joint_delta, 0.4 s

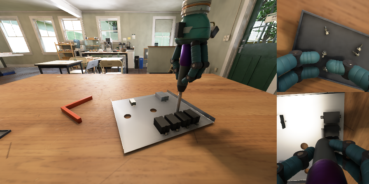R joints 95 56 -62 104 -91 96 48, 485 -135 159, 0 -2 -100, -94 -35 1, 19, tips 0 -18 145, 12 17 146, -12 19 147. L joints 57 105 -70 109 -86 54 -49, 364 490 17, 0 -1 -100, 34 -94 0, 8, tips 0 13 129, 12 -13 131, -12 -12 130. Torso joints 429. Base. Head 0 24. Camera 195 0 238, 91 0 -41, 0 -100 0

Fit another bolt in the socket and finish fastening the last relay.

R498497498498498498500485t500530485i500476489m500471486 L492488496491489489502501t500500500i500499500m500500500 E500500
